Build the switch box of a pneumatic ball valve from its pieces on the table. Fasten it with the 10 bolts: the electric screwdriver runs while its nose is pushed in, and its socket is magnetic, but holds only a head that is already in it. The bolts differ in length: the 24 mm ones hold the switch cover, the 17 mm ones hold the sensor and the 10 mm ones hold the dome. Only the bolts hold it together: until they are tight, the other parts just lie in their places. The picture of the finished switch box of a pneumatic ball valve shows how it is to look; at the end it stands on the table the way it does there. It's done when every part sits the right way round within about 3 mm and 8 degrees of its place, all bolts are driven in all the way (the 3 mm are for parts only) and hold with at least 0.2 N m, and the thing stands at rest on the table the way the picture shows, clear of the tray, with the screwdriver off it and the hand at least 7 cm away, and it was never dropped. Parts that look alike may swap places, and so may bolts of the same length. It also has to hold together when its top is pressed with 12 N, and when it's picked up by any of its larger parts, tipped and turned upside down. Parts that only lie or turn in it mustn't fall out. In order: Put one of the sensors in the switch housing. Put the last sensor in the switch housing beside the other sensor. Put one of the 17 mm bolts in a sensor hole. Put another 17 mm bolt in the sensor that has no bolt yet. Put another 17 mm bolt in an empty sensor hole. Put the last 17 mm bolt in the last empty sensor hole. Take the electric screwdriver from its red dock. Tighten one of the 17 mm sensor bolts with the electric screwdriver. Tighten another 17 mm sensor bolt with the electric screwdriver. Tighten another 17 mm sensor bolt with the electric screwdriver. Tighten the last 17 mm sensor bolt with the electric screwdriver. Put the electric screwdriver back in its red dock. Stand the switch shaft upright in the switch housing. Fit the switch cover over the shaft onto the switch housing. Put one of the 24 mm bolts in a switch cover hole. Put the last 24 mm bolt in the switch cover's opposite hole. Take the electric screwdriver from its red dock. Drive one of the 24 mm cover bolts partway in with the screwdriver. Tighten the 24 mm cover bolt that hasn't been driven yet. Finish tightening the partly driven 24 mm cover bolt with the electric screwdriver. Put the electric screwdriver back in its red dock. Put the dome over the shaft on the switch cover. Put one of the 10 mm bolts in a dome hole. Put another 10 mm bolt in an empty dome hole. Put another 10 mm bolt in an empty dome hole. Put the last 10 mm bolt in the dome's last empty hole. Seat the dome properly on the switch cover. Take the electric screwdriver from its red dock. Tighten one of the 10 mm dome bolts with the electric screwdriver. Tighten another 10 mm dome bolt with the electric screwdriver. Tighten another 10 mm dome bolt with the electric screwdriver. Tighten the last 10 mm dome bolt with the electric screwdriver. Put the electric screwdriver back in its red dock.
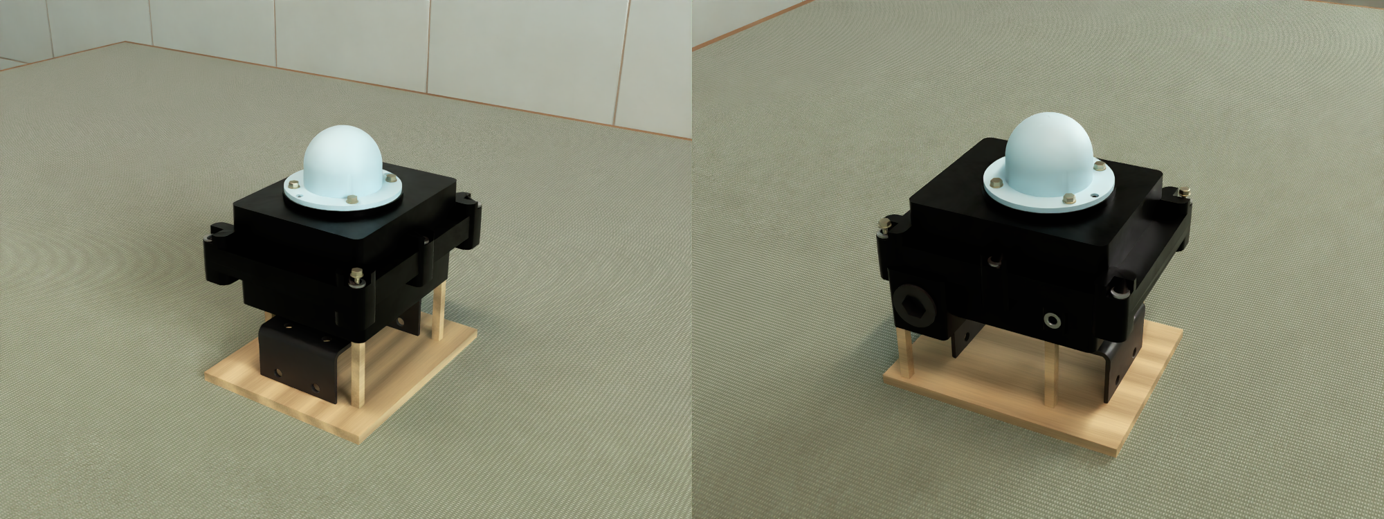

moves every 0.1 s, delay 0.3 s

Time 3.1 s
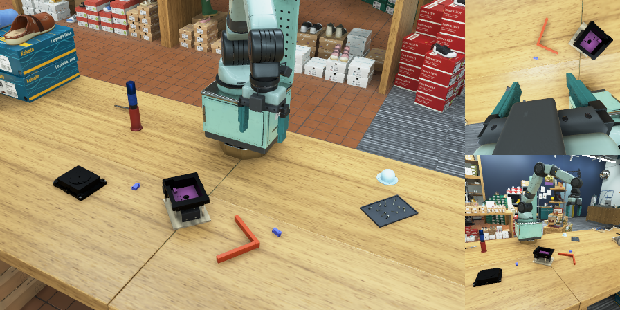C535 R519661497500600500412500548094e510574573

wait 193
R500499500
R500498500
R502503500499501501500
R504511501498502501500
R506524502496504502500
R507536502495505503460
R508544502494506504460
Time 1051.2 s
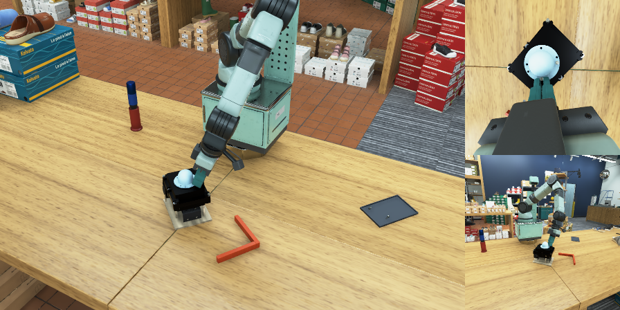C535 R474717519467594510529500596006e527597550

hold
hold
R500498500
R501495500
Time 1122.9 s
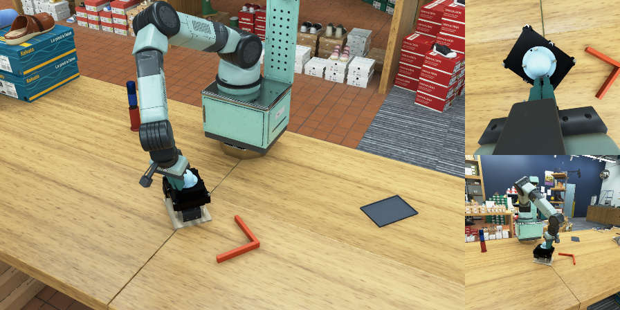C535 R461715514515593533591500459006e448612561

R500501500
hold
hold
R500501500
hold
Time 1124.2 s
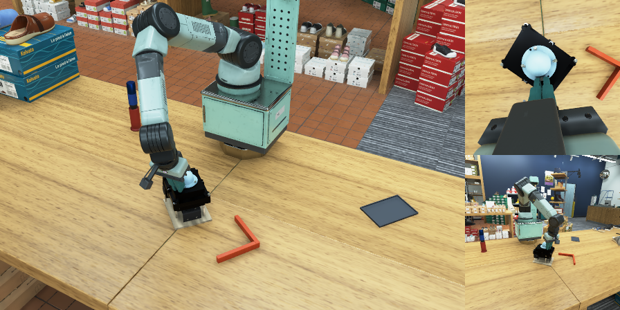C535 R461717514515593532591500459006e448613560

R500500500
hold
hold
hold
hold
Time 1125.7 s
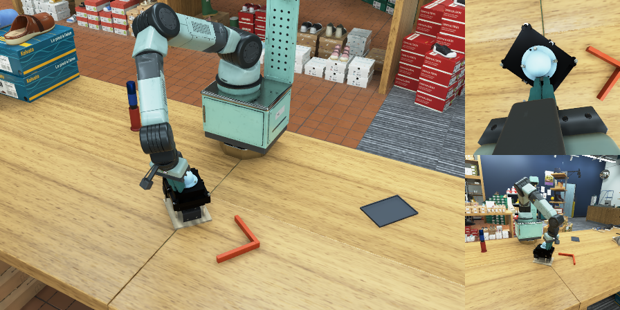C535 R461717514515593533591500459006e448613560

hold
hold
hold
hold
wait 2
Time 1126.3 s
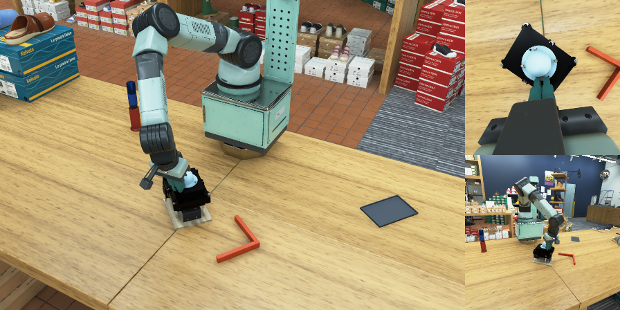C535 R461717514515593533591500459006e448613560

hold
hold
hold
hold
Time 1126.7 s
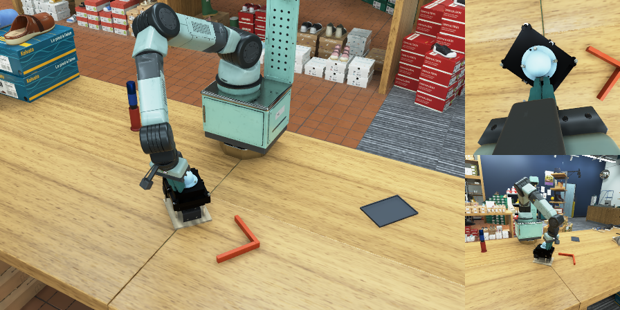C535 R461717514515593533591500459006e448613560

hold
hold
hold
hold
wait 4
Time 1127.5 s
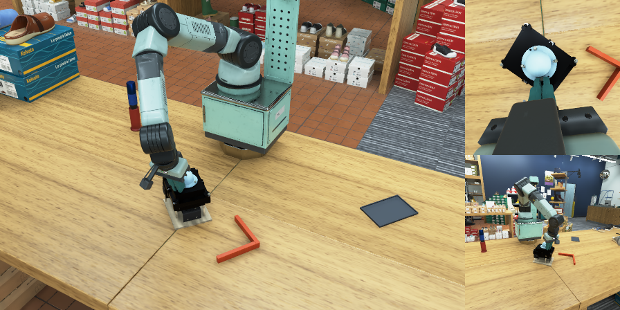C535 R461717514515593533591500459006e448613560

hold
hold
hold
hold
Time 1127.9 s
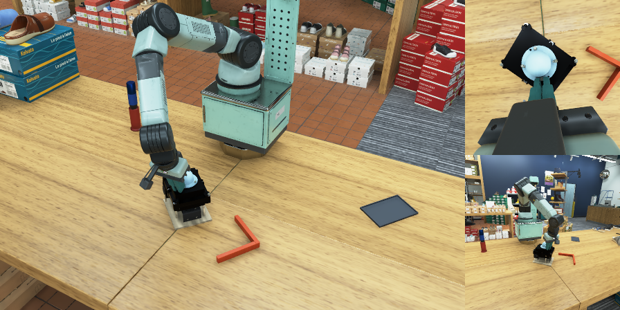C535 R461717514515593533591500459006e448613560

hold
hold
hold
hold
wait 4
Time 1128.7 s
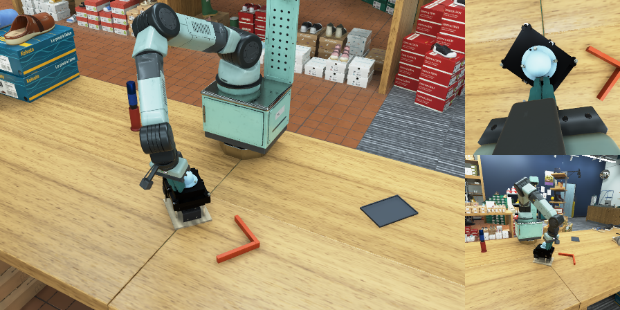C535 R461717514515593533591500459006e448613560

hold
hold
hold
hold
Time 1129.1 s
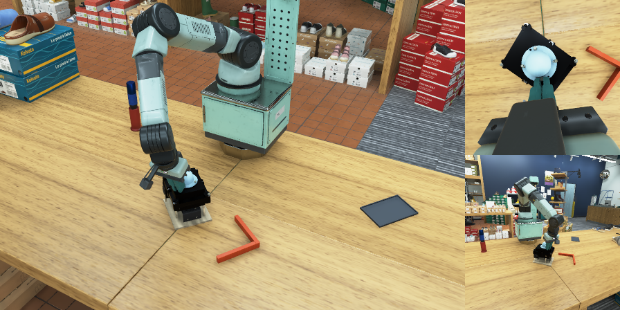C535 R461717514515593533591500459006e448613560

hold
hold
hold
hold
hold
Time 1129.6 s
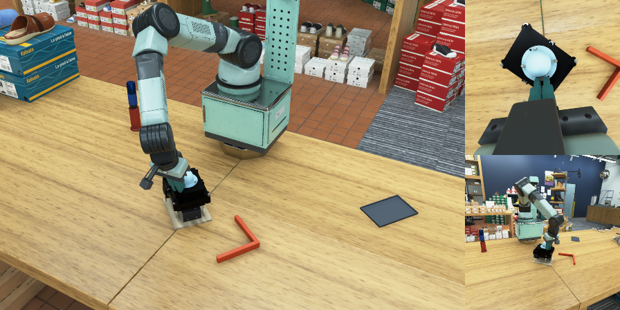C535 R461717514515593533591500459006e448613560

hold
hold
hold
hold
hold
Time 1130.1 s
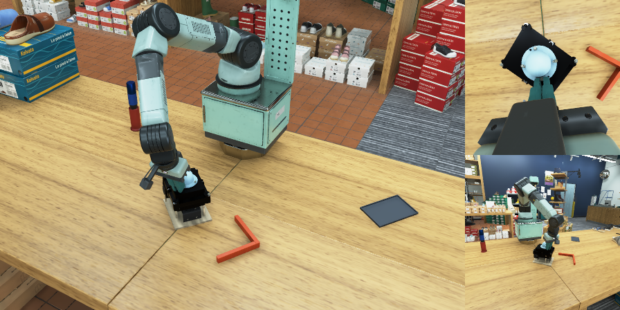C535 R461717514515593533591500459006e448613560

hold
hold
hold
hold
hold
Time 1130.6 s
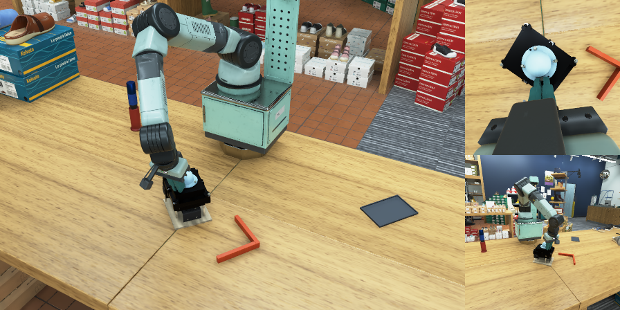C535 R461717514515593533591500459006e448613560

R500499500
R500499500500500500515
R500499500500500500504
hold
hold
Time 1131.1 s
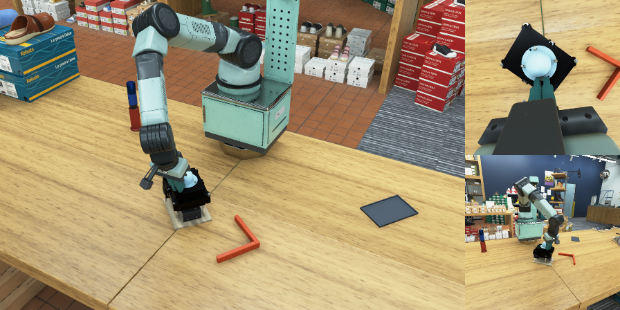C535 R461717514515593532591500459006e448613560

hold
R500498500
R500494500
R500489499
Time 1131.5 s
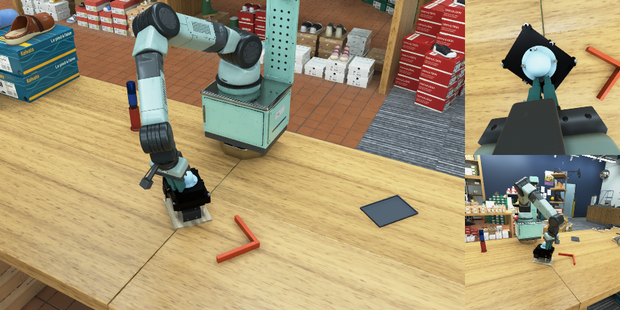C535 R461717514515593533591500459010e448613560

R501485499499502500500
R502482501498504500500
R503481503497507501500
R504483504496511503500
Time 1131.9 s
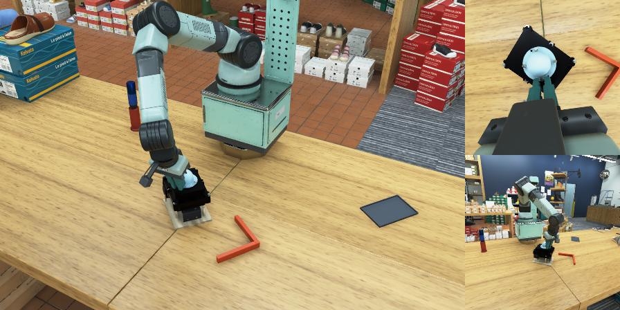C535 R461713514515594532591500458010e449610562

R506487505495514503540
R508491507494516504540
R509494509494517505540
R509498510494517505536
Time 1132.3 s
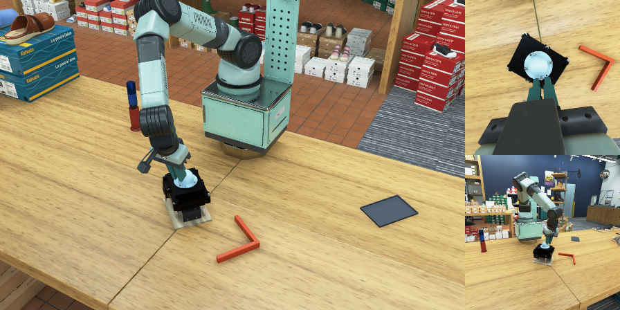C535 R463706515516595525585500447010e450602568

R509500510495516505500
R509500509495516505500
R509500509495517506500
R509500510496517507500
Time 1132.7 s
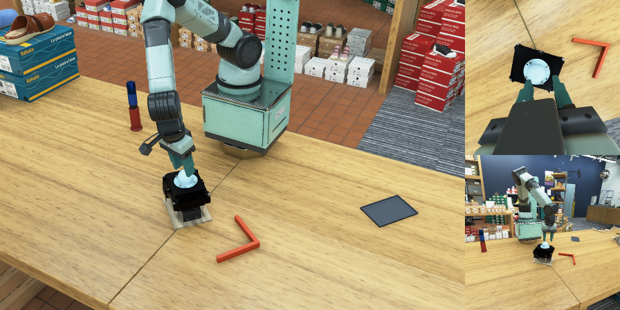C535 R467704519514598513569500428055e455592573

R509500510496516507500
R507501508497514506500
R505502506498511505500
R503503504499507503500
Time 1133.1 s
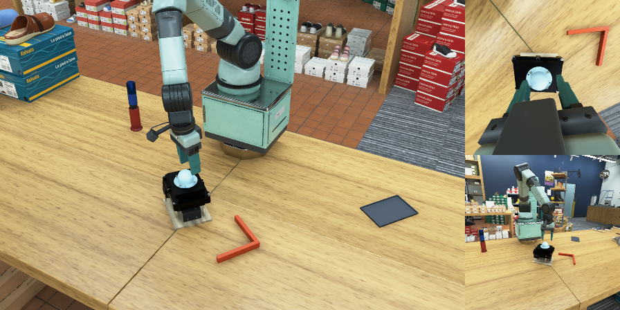C535 R470704523506600504549500413056e464584575

R502502502499504501500
hold
R500500500
hold
